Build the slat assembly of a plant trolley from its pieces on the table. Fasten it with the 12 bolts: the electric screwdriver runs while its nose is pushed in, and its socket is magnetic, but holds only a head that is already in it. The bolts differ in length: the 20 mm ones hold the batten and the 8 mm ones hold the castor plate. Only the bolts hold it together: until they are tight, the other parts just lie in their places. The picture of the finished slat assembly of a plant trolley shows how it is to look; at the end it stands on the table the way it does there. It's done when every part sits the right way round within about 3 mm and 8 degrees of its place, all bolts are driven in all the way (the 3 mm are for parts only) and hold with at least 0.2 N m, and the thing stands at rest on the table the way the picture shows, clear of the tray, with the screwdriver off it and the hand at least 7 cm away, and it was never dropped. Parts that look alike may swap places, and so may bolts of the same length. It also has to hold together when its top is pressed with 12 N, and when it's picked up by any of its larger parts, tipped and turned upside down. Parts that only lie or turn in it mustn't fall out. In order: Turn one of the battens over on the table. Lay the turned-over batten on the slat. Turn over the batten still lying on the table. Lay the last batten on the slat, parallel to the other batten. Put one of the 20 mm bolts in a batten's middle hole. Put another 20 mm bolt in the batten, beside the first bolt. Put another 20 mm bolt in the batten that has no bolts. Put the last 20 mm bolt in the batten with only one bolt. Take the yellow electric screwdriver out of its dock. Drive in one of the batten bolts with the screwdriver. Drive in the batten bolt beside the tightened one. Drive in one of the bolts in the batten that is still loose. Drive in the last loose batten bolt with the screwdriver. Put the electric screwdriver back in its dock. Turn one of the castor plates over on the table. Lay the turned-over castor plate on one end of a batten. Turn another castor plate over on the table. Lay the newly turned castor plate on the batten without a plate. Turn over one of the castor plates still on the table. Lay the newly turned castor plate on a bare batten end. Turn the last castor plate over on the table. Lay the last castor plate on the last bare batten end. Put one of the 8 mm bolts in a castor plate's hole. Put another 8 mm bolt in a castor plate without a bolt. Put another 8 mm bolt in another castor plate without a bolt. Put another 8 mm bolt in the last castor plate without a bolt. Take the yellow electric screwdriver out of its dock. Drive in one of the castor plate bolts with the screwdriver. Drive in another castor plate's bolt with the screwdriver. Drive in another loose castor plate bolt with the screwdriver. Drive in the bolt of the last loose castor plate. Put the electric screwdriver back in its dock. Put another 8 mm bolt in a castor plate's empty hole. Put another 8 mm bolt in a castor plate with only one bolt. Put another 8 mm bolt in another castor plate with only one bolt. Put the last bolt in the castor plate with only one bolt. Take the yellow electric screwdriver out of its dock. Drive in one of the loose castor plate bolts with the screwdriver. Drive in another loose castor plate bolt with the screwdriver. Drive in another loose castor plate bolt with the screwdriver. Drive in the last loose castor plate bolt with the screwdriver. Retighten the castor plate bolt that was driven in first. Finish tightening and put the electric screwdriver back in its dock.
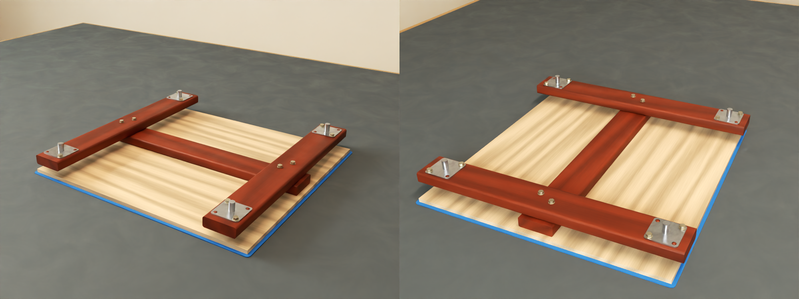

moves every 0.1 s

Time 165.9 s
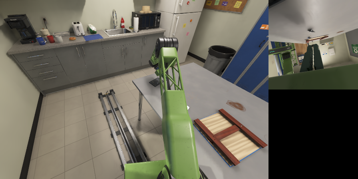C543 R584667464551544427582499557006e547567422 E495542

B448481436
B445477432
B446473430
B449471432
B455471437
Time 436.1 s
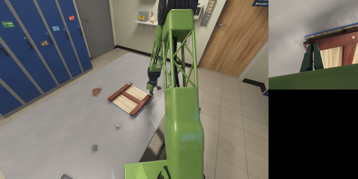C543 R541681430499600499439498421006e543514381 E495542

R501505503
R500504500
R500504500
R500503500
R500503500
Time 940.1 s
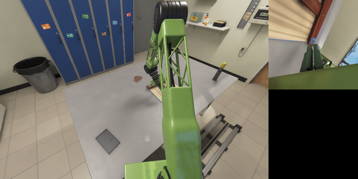C543 R567666422549571449575436483006e540524391 E495542

R513503530517523492500
R512503531517523492500
R513502531516523493500
R513503532516523493500
R513504532515524493500
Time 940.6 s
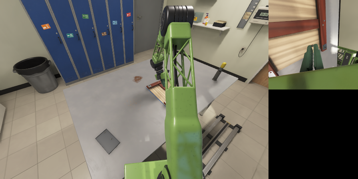C543 R574667440537580453546440435006e550527394 E495542

R512504532515524493500
R514504533514524494500
R514504534514525494500
R515505534514525494500
R514506533513525494500
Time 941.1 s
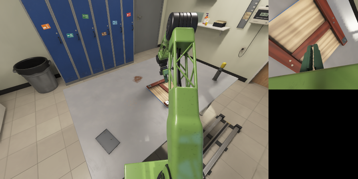C543 R583670459526588459500458409006e559534399 E495542

R513506533513526495500
R514507534513526495500
R514507534512526495500
R513507534512526496500
R515509534511527496500
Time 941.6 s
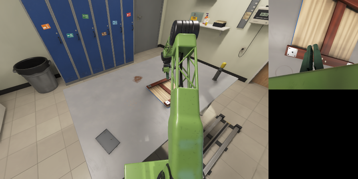C543 R591673478516594470450481415006e567543405 E495542

R515509535511527497500
R515510535511526497500
R514509533510526497500
R511508528508521498500
R508507521506515499500
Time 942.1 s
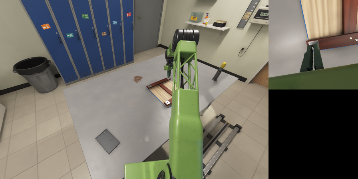C543 R598677494509597479418496443006e574554410 E495542

R505503512504509499500
hold
hold
hold
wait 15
R500501501
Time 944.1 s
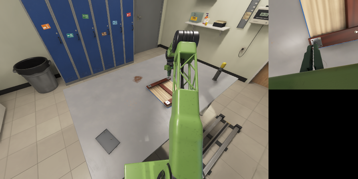C543 R599678497509598482414498449006e575556411 E495542

R498504503
R497507505
R497507506
R498507505
R499506502
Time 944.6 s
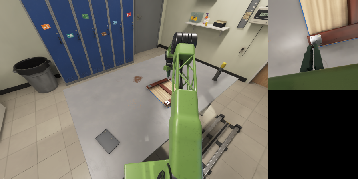C543 R598681500509598482414498450006e574559413 E495542

R499505500
R499503500
R500503500
hold
hold
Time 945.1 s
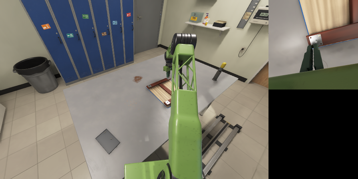C543 R598682500509598482414498450006e574560414 E495542

R500502500
hold
hold
R500501500
R500499500
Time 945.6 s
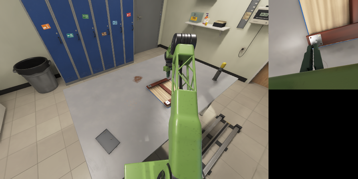C543 R598682500509598482414498450006e574560414 E495542

R500499501
R499499502
hold
R499501501
R499502501
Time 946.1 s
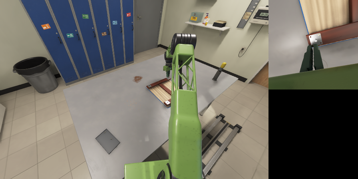C543 R597682500509598482414498450006e574561414 E495542

R499503500
R500502500
hold
hold
hold
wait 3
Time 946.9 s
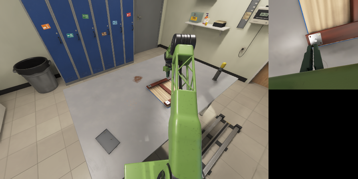C543 R597683500509598482414498449006e574561414 E495542

R500501499
R500502499
R500502500
hold
hold
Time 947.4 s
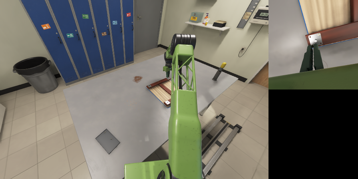C543 R597683500509598482414498449006e574561414 E495542

hold
hold
hold
hold
hold
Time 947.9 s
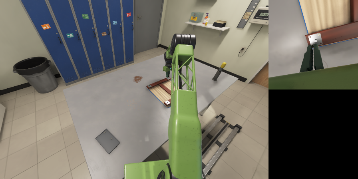C543 R597683500509598482414498449006e574561414 E495542

R500500500
R500498500
hold
hold
R500501500
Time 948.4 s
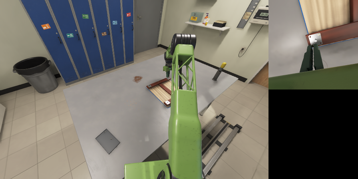C543 R597683500509598482414498449006e574561414 E495542

R500502500
R500503500
R500503500
hold
hold
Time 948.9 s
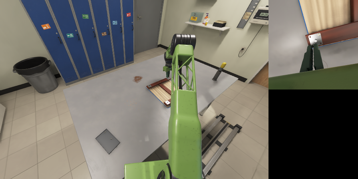C543 R597683500509598482414498449006e574561414 E495542

hold
hold
hold
hold
R500501500
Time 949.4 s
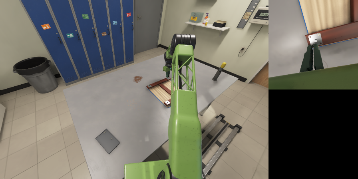C543 R597683500509598482414498449006e574561414 E495542

R500499500
hold
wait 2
R500501500
R500502500
R500503500
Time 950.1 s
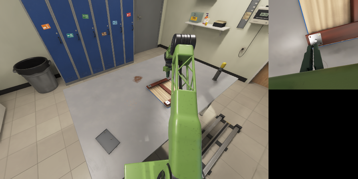C543 R597683500509598482414498450006e574561414 E495542

hold
hold
hold
hold
hold
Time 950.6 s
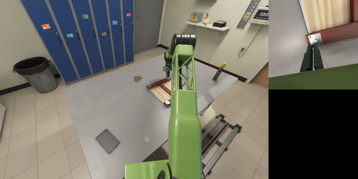C543 R597683500509598482414498449006e574561414 E495542

R500501500
R500499500
R500498500
hold
R500500501
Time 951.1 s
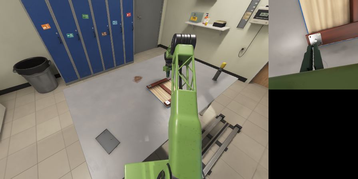C543 R597683500509598482414498449006e574561414 E495542

R500501501
R500502500
R500503499
hold
R500502500
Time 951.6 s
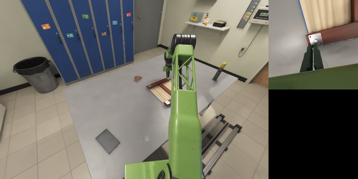C543 R597684500509598482414499449006e574561414 E495542

hold
hold
hold
hold
R500501500
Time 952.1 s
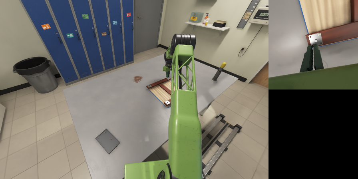C543 R597684500509598482414498449006e574561415 E495542

hold
hold
hold
hold
hold
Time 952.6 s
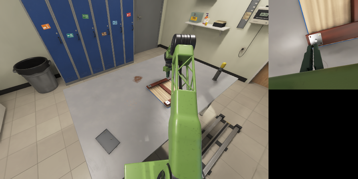C543 R597684500509598482414498449006e574561414 E495542

hold
hold
hold
hold
hold
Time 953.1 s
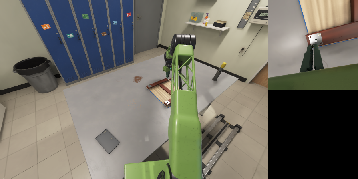C543 R597684500509598482414498449006e574561414 E495542

hold
hold
hold
hold
hold
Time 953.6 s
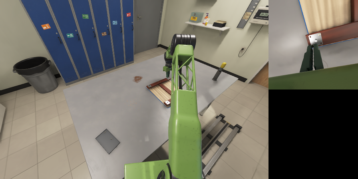C543 R597684500509598482414498449006e574561414 E495542

hold
hold
hold
hold
hold
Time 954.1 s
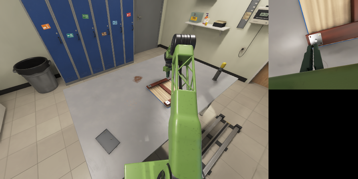C543 R597684500509598482414498449006e574561414 E495542

hold
hold
hold
hold
hold
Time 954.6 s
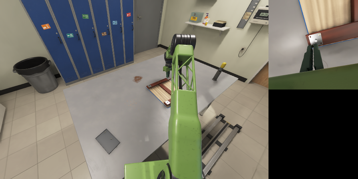C543 R597684500509598482414498449006e574561414 E495542

hold
hold
hold
hold
hold
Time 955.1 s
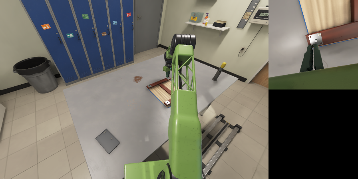C543 R597684500509598482414498449006e574561414 E495542

hold
hold
hold
hold
hold
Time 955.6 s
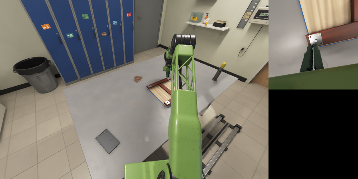C543 R597684500509598482414498449006e574561414 E495542

hold
hold
hold
hold
hold
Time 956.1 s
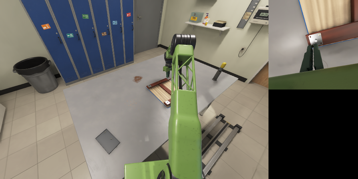C543 R597684500509598482414498449006e574561414 E495542

hold
hold
hold
hold
hold
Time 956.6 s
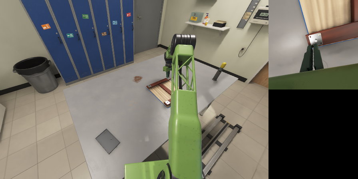C543 R597684500509598482414498449006e574561414 E495542

R500501499500500500514
R500501499500500500505
hold
hold
R500500500
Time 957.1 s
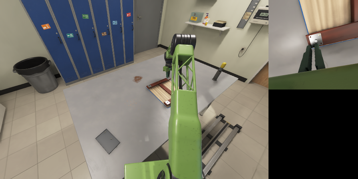C543 R597683500509598482414499449010e574561414 E495542

R500498500
R500493500
R500486500
R500481500
R500478500
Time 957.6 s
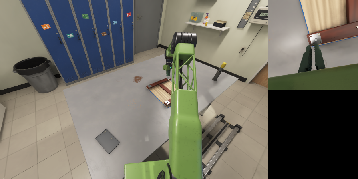C543 R597678500509598482414499449011e574558413 E495542

R501479500
R501482500
R500489501
R500496500
R500500500
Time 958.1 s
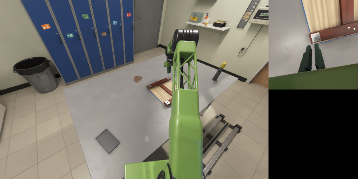C543 R598670500509598482414498449011e574554411 E495542

hold
hold
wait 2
B500500501
B500499506
B501497514
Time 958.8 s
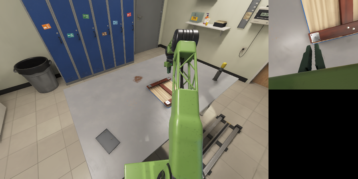C543 R598670500509598482414498449011e574554411 E495542

B503495523
B504494531
B504492539
B505490547
B506488554
